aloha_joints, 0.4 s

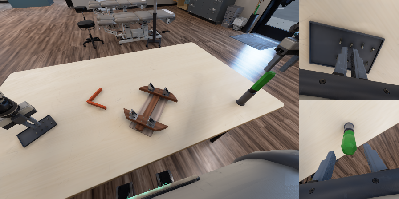R joints 96 80 -86 52 -96 98 -12, 363 -665 245, 0 -1 -100, -28 -96 1, 58. L joints 70 55 -91 56 -90 69 40, 498 468 30, 0 0 -100, 62 -78 0, 9. Torso joints 411. Base. Head -15 50. Camera 114 -20 519, 62 -17 -77, -26 -97 0
[1.221, 0.953, -1.584, 0.972, -1.570, 1.208, 0.693, 0.08, 1.681, 1.395, -1.507, 0.912, -1.668, 1.718, -0.210, 0.52, 0.411, 0.000, 0.000, 0.000, -0.262, 0.874]

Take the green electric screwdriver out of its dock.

[1.209, 0.936, -1.583, 0.947, -1.568, 1.196, 0.686, 0.09, 1.633, 1.404, -1.519, 0.923, -1.638, 1.667, -0.203, 0.52, 0.411, 0.000, 0.000, 0.000, -0.262, 0.874]
